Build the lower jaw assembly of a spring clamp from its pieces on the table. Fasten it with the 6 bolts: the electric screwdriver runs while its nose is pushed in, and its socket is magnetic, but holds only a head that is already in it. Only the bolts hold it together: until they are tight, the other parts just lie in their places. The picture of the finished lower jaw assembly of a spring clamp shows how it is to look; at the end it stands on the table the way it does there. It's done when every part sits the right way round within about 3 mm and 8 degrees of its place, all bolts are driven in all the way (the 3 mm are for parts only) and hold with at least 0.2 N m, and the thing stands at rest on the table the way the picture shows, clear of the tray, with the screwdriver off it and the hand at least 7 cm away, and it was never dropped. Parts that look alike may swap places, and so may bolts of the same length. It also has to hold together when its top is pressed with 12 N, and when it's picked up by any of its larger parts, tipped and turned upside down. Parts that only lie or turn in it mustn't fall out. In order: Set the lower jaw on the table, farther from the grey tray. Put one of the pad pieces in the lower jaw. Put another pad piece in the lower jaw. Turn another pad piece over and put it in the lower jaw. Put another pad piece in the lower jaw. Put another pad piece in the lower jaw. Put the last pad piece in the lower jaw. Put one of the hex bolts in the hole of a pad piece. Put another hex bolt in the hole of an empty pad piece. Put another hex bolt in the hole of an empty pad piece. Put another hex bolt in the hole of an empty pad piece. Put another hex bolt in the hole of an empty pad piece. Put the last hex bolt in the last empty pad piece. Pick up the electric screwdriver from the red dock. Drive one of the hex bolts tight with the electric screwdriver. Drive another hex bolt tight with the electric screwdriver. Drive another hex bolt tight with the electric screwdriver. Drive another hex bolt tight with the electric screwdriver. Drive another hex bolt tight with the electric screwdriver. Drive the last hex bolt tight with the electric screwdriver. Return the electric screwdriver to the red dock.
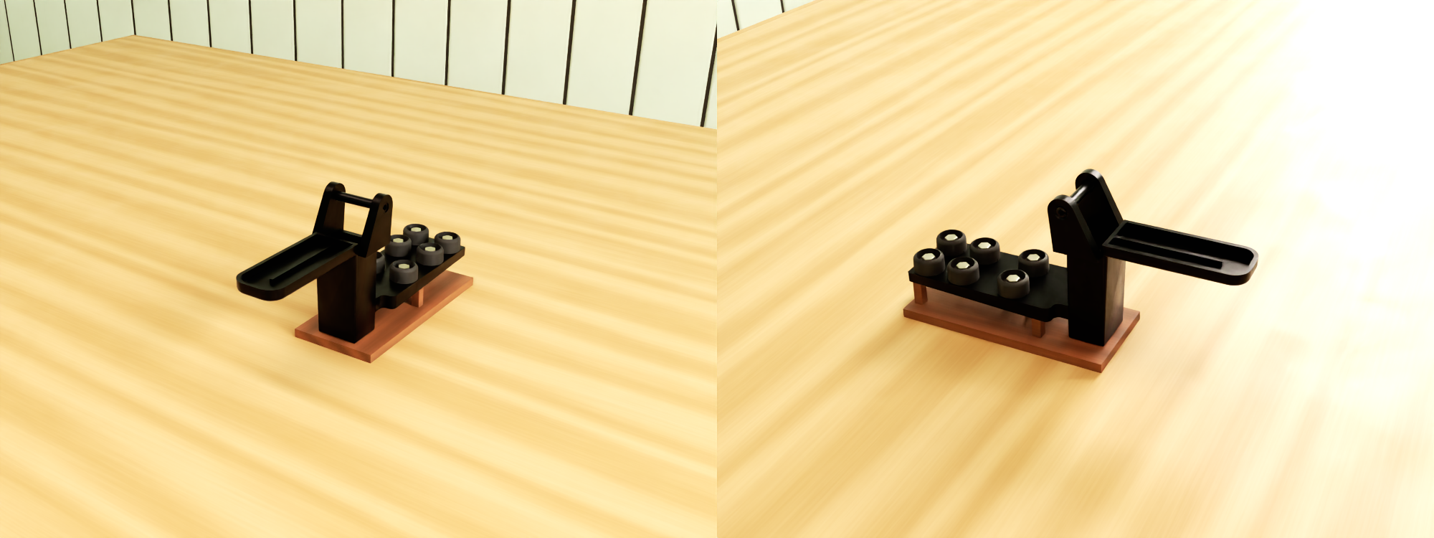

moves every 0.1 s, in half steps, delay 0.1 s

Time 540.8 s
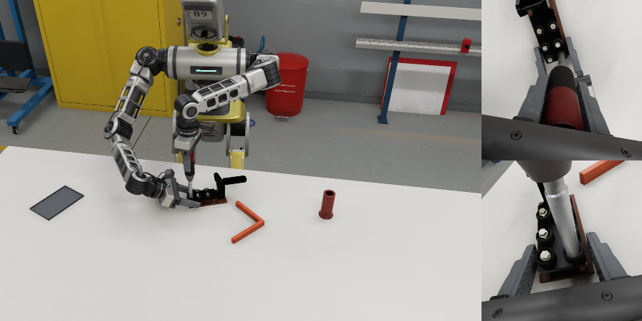C536 R466762553586547521524500403058e391731608 L461725549500600500472500404033e521662589

hold
hold
hold
hold
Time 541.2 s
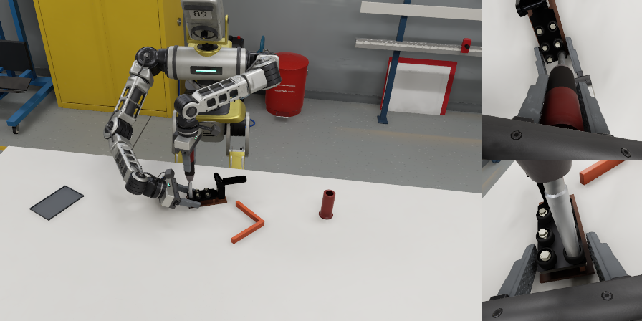C536 R466762553586547521524500403058e391731608 L461725549500600500472500404033e521662589

hold
hold
hold
hold
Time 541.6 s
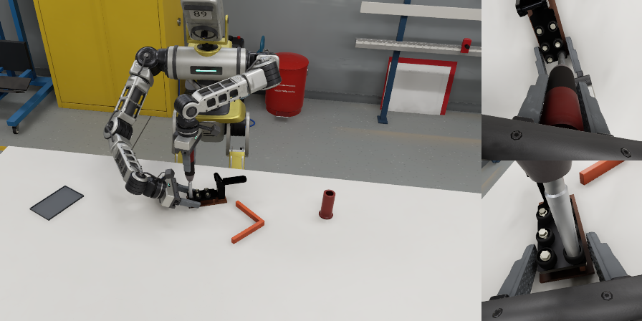C536 R466762553586547521524500403058e391731608 L461725549500600500472500404033e521662589

hold
hold
hold
hold
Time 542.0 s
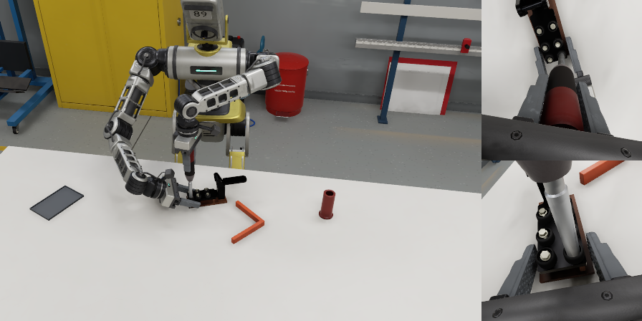C536 R466762553586547521524500403058e391731608 L461725549500600500472500404033e521662589

hold
hold
hold
hold
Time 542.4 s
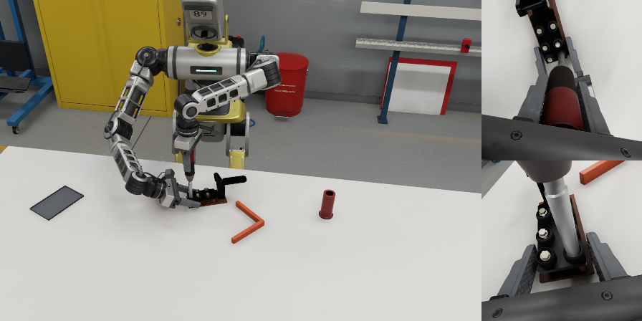C536 R466762553586547521524500403058e391731608 L461725549500600500472500404033e521662589

hold
hold
hold
hold
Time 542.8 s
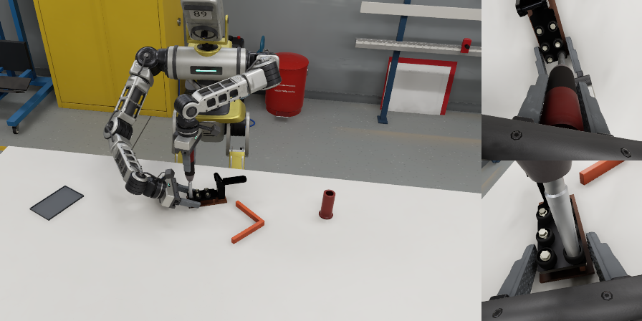C536 R466762553586547521524500403058e391731608 L461725549500600500472500404033e521662589

hold
hold
hold
hold
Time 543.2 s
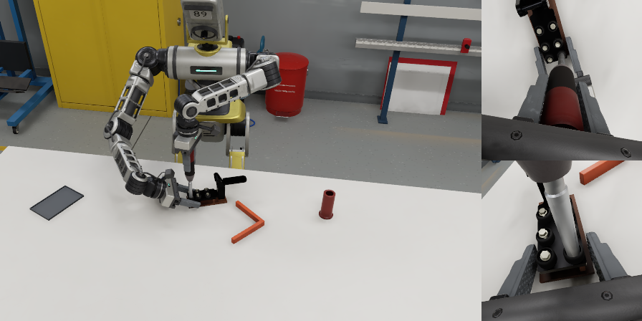C536 R466762553586547521524500403058e391731608 L461725549500600500472500404033e521662589

hold
hold
L503506500
L503500500
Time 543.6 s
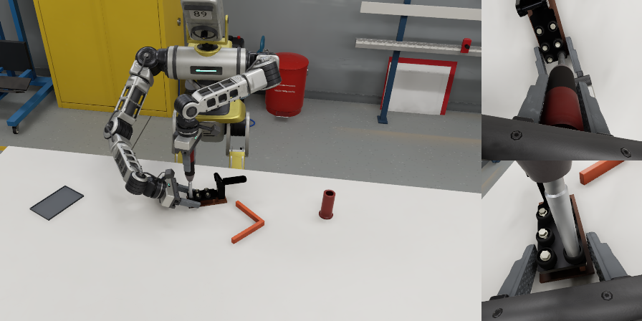C536 R466762553586547521524500403058e391731608 L461725549500600500472500404033e521662589

L501492501501504499500
L496484504506510497500
L490474507510518495500
L484470515517528494500
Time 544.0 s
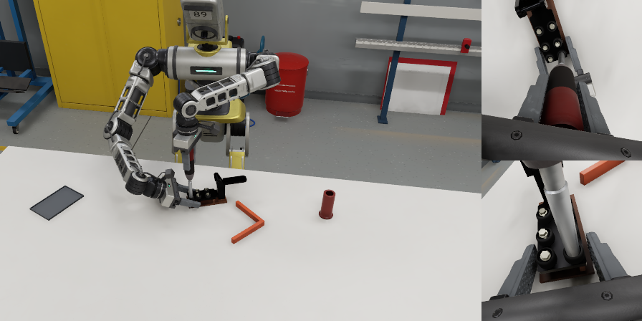C536 R466762553586547521524500403058e390731608 L461722549501600501467502406033e520662589

L485486510515526495500
L490502505508516497500
L496506502
L499506499500502500500
